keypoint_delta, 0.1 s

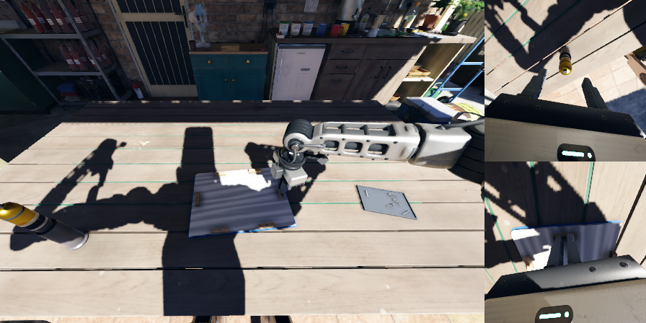R 129 441 297, 0 100 0, 27 0 -96, 9. L -457 239 145, 0 100 -1, 71 0 -70, 68. Base. Head 1 47. Camera 480, 0 73 68, 100 0 0

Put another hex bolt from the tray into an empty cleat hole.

R500500500496499511502499491 L500500500 E500500
